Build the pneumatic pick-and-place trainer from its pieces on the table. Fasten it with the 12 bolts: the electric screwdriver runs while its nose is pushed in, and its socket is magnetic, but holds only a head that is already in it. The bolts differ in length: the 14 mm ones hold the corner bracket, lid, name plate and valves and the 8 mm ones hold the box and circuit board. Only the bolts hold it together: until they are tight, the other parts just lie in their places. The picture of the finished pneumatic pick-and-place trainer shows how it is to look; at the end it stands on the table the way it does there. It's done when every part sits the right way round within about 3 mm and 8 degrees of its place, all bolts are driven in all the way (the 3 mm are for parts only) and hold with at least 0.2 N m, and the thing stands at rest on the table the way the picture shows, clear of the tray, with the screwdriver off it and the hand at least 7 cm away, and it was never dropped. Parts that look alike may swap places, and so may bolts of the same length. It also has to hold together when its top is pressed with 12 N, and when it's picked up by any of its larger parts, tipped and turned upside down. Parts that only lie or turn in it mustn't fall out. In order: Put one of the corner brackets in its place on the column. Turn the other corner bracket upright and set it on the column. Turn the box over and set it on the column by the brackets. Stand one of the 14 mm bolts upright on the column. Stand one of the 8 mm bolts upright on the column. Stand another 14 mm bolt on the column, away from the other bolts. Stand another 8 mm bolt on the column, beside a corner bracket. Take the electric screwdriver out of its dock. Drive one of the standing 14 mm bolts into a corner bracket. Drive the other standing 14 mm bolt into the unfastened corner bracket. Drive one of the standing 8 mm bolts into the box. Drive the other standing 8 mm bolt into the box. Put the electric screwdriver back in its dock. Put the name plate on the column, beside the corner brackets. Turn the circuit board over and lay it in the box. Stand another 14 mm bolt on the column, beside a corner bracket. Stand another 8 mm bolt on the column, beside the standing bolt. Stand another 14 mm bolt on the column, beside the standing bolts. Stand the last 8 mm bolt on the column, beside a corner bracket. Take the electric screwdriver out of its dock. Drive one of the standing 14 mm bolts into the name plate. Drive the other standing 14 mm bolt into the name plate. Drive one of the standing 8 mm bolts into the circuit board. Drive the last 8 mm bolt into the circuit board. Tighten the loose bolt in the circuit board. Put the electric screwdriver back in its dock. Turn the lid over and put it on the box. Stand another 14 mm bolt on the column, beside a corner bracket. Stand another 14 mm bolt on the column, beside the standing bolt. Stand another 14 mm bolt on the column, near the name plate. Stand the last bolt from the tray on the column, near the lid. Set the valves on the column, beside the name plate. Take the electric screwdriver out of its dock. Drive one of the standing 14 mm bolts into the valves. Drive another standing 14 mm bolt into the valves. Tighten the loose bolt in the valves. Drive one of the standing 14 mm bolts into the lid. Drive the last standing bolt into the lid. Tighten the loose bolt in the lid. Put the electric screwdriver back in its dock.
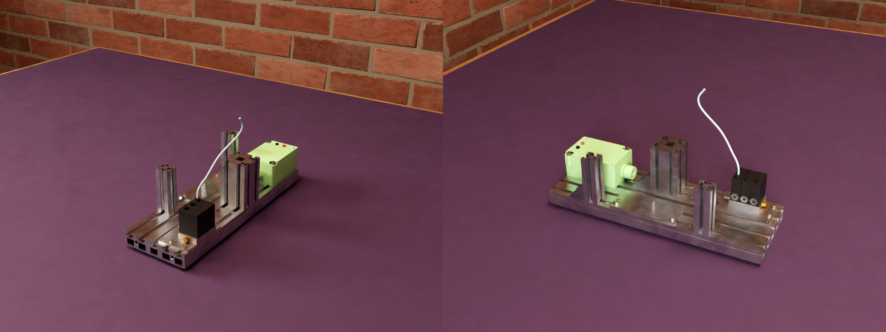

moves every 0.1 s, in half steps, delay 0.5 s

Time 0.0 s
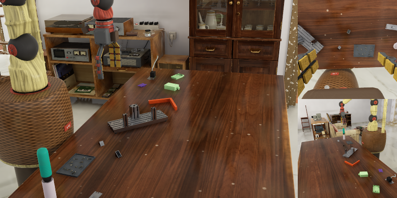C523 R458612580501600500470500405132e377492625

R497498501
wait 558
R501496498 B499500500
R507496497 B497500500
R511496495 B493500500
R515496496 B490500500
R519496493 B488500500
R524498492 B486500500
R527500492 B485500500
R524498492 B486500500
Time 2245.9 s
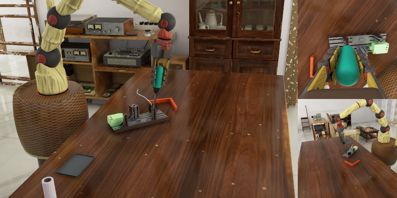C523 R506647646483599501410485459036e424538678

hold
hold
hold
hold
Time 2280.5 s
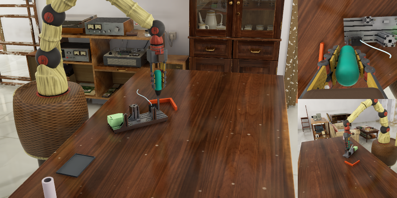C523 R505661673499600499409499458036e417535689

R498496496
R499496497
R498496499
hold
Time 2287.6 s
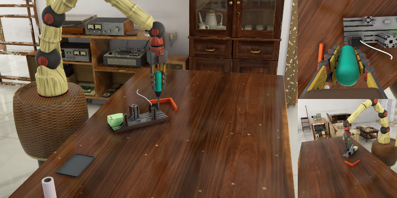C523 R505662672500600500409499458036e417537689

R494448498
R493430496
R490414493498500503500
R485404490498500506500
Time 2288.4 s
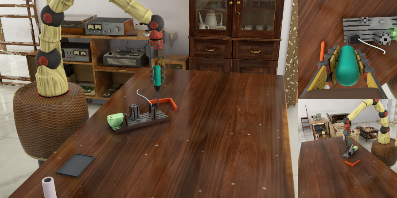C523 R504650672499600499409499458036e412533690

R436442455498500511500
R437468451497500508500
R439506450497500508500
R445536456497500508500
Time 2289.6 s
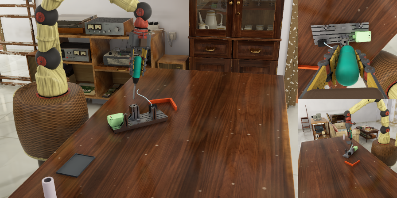C523 R480641654484599494410483459036e399527688

hold
hold
hold
hold
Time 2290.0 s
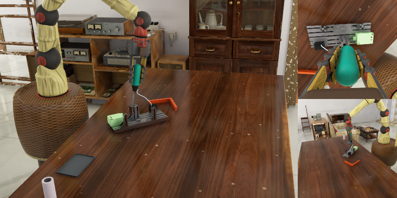C523 R479646654485599494410484459036e401528687

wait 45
R498494496
hold
R499494497
R499496497
hold
hold
R496498499
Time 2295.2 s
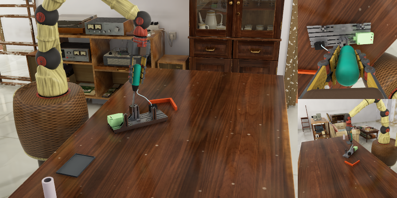C523 R479646653485599494410484459036e401528687

R497500498
hold
R498496499
hold
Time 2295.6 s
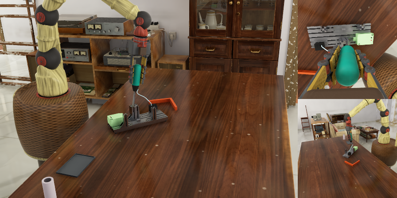C523 R480646653485599494410484459036e401528687

hold
hold
hold
hold
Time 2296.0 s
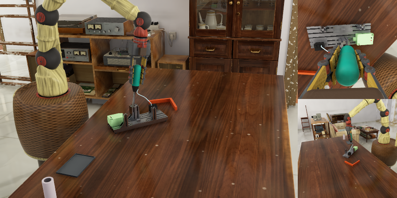C523 R480647653485599494410483459036e401529687

hold
hold
hold
hold
hold
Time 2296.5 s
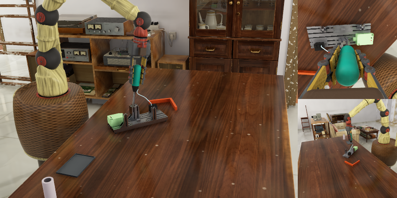C523 R480647653485599494410484459036e401529687

hold
hold
hold
hold
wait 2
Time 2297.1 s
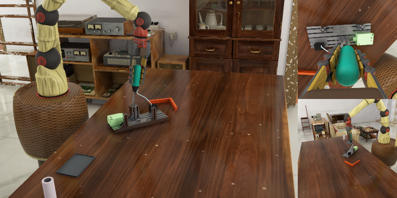C523 R480647653485599494410484459036e401529687

hold
hold
hold
hold
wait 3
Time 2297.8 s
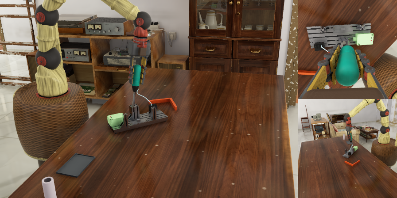C523 R480647653485599494410484459036e401529687

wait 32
R498496499500498500500
hold
R496498499
hold
R494496498
R489496495504500493500
R479494491507500486500
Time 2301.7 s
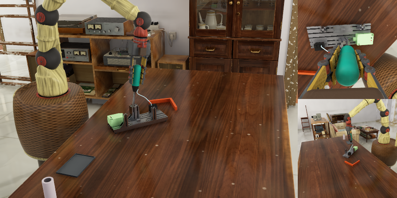C523 R480647653484599494410483459036e401529687

R471494490509500479500
R469496489507500478500
R478498493504488486500
R491498496502472494500
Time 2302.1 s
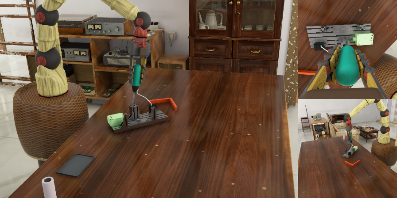C523 R479647653486599494410485458036e400528687

R498498499500462500500
R498498499499458502500
R498498499499458502500
R497498501500460500500
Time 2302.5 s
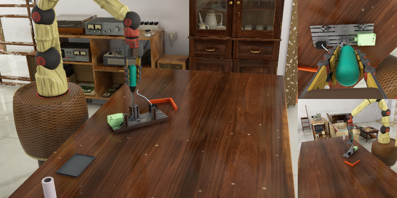C523 R474646651500600499409499457036e389525688

R496496499500460500500
R496496499500460500500
R498496499500460500500
R498496499500460500500
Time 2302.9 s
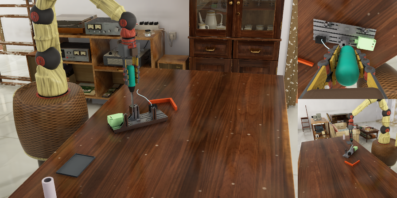C523 R474646651500600500424500435036e389525688

R498498499500458500500
R497498501500458500500
R497496501500460500500
R497496501500460500500
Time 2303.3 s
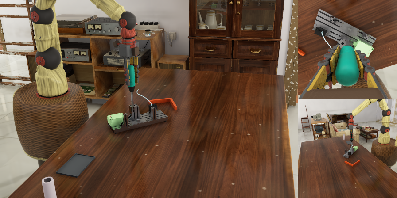C523 R474646652501600500446500416036e389525688

R498498499500460500500
R498498499499460502500
R498496499499460502500
R497496501500458500500
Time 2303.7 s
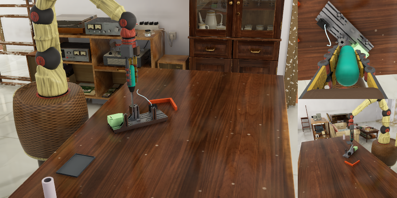C523 R473646652501600500473500404036e389525688

R496496499500458500500
R496498499500460500500
R498498499500474500500
hold
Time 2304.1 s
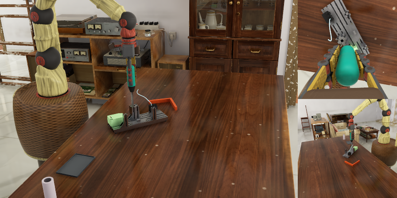C523 R473646652501600500505500400036e389525688

hold
R497496501500500500500
hold
hold
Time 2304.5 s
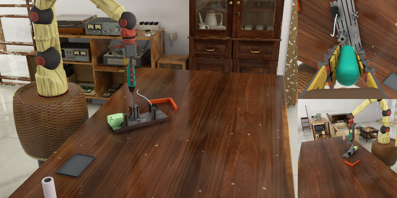C523 R473646652501600500531500405036e389525688

hold
hold
hold
R498498499500506500500
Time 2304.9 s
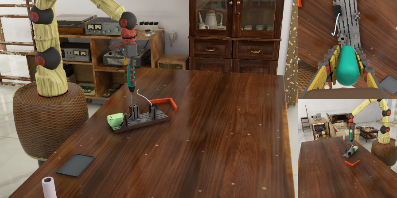C523 R473646652501600500532500405036e389525688

R498496499500520500500
R498496499500534500500
R498498499500540500500
R497496501500542500500
R496496499500540500500
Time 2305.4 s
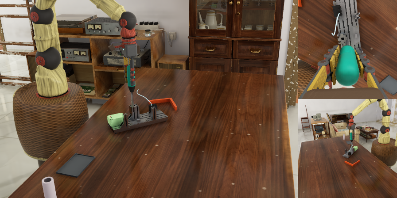C523 R473646652501600500529500404036e389525688

R496496499500540500500
R497498498500540500500
R498498499500542500500
R498498499500540500500
